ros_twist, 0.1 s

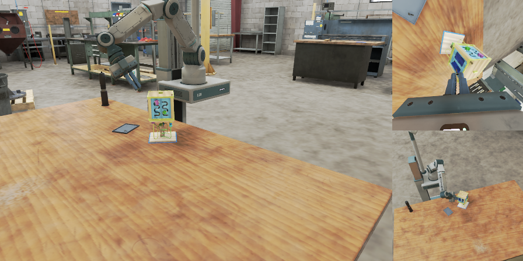R 271 -541 985, 61 21 -77, 22 88 42, 6. Base. Camera 1285 -1206 1231, -66 66 -35, 71 71 0

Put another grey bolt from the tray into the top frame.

twist: {linear: {x: 0.179, y: -0.004, z: 0.038}, angular: {x: -0.65, y: -0.85, z: 0.84}}
gripper: {position: 0.006}
cmd_vel: {linear: {x: 0.000, y: 0.000}, angular: {z: 0.00}}
